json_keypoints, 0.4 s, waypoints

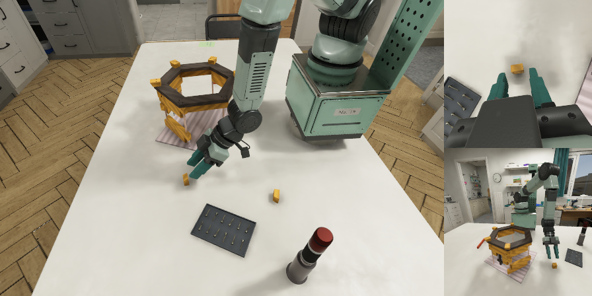R 452 214 58, 64 11 -76, 18 -98 0, 38. Camera 395 648 584, -4 -70 -72, -100 7 -1
{"arm": {"points": [375.7, 200.7, 149.3, 446.8, 243.2, 57.7, 457.1, 185.6, 57.7]}}

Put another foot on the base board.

{"arm": {"points": [390.2, 205.6, 111.8, 461.3, 248.0, 20.2, 471.6, 190.5, 20.2]}}
